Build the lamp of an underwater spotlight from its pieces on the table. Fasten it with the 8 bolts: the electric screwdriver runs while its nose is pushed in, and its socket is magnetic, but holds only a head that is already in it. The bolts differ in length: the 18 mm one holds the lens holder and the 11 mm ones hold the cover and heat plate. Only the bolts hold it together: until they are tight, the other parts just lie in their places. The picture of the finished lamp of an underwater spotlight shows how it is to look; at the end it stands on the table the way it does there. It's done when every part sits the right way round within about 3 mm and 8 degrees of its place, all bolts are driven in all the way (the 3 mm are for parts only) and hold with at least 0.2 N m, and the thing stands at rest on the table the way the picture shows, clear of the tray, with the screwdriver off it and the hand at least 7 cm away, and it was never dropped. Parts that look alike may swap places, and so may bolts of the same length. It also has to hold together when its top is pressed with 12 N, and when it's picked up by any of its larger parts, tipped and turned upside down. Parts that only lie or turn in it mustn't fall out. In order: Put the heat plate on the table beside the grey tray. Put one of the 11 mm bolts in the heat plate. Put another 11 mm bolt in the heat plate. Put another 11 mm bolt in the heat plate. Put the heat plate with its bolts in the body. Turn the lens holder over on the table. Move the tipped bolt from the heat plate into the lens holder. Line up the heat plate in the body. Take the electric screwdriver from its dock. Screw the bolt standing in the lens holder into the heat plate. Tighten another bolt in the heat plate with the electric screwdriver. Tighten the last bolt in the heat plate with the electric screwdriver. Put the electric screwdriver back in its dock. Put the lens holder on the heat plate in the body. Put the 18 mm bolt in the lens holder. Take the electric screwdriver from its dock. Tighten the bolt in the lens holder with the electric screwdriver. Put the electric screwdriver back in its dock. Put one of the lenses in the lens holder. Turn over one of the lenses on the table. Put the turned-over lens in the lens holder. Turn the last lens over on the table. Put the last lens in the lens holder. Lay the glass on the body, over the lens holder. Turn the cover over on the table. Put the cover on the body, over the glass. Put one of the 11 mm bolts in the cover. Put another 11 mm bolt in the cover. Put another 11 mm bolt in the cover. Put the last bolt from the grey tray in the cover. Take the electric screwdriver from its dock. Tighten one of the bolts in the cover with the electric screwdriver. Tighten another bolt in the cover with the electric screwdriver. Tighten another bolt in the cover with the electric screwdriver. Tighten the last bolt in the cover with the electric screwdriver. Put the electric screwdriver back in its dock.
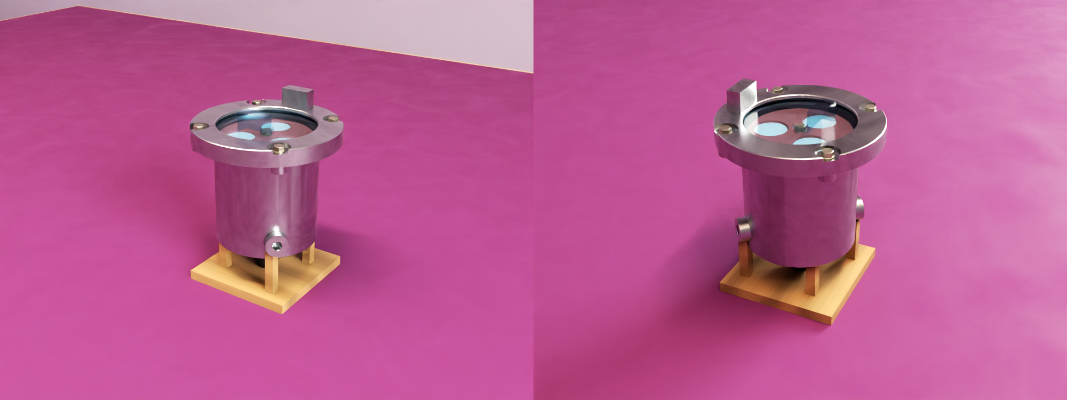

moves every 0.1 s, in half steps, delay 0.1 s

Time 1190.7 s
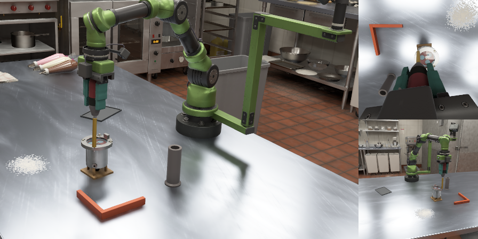C522 R446610546497600497423500564036e495552609

hold
R503526505
hold
R503528505
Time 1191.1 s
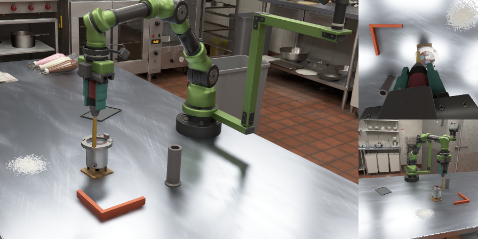C522 R446611546497600497423500564036e495552609

hold
R503528505
hold
hold
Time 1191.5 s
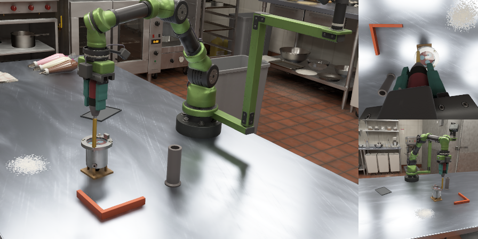C522 R446611546497600497423499564036e495552610

hold
hold
hold
hold
hold
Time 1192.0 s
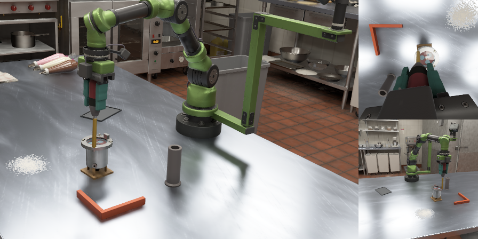C522 R446611546497600497423500564036e495552610

hold
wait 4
R502524503
R500518500
R499510498
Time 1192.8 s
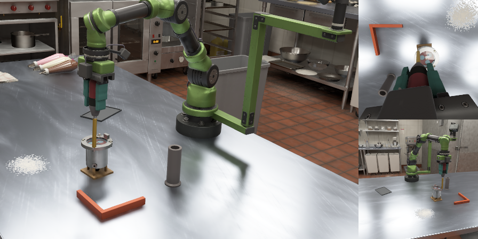C522 R446611546497600497423500564036e495552609

R501502497
R500490496
R500482496
R501470497
